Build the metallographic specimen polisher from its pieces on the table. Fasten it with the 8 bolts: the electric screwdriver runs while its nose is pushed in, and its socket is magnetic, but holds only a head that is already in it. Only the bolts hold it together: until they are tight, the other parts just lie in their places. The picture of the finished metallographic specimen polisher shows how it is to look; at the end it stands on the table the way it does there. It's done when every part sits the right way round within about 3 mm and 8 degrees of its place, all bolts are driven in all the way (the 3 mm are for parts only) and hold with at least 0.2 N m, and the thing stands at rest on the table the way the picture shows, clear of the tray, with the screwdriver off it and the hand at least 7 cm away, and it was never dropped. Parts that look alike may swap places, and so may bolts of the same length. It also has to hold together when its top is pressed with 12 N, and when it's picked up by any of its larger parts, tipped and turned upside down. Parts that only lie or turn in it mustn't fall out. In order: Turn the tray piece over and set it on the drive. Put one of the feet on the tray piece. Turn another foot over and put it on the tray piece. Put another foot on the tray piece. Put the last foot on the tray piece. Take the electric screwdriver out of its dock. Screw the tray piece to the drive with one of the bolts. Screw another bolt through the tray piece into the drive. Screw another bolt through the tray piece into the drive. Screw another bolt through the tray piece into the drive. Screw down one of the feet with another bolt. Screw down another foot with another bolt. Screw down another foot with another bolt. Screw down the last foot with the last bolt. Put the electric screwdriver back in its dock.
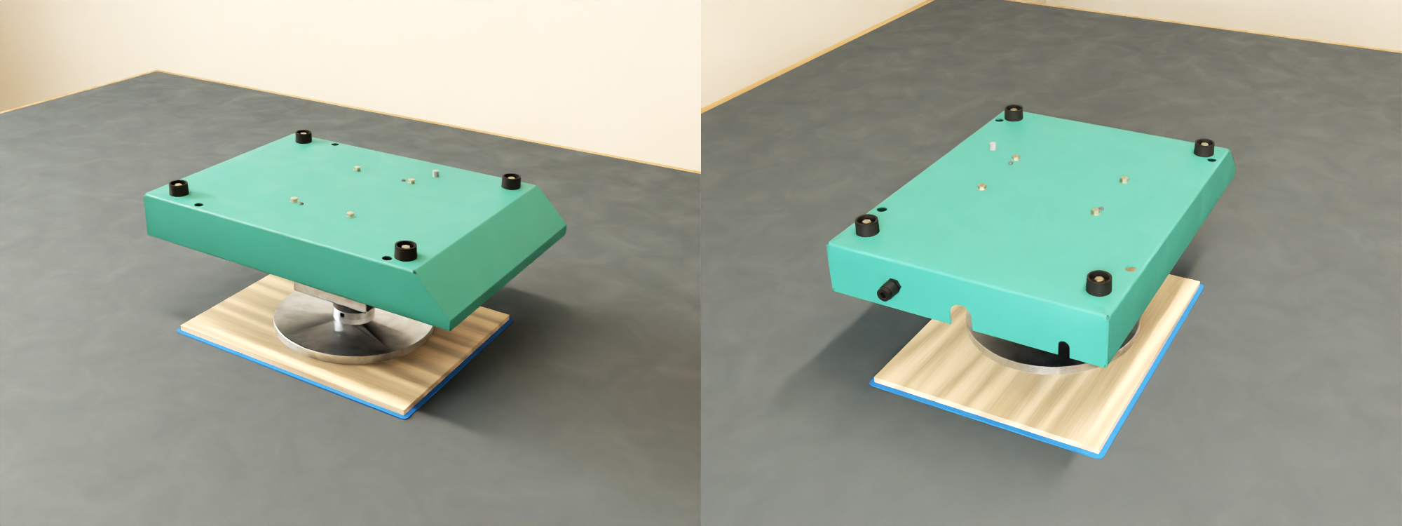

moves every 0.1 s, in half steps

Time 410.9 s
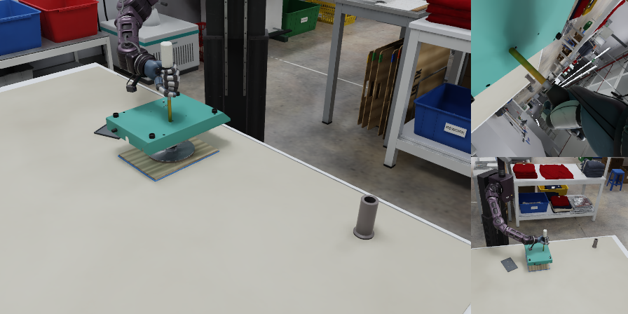C532 R460619520521508402597514522000t529554586i516531559m504529559r492526555l482525554e421591621

R502508502i501507489
hold
R500508502
hold
hold
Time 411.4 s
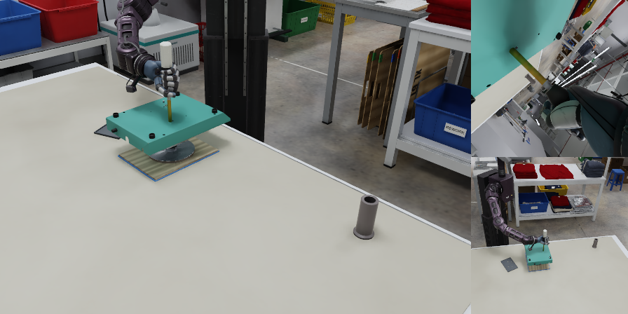C532 R459619520521508402597514522000t529554586i516531558m504529558r492526555l482525554e422591621

R502508502i501507489
Rr499511488
hold
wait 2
Ri502507489
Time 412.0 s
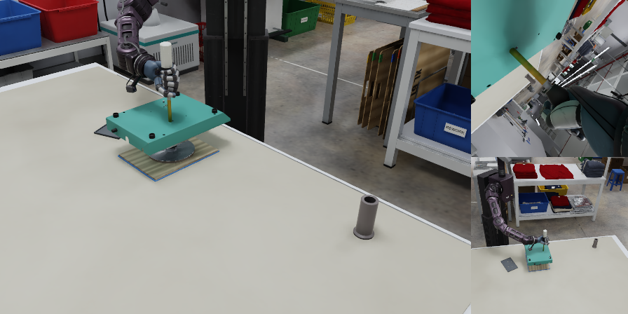C532 R459619520521508402597514522000t529554586i516531558m504529558r492526555l482525553e422591621

Re517520507
R502506502
R502500502m501510489l499510484
R502490504
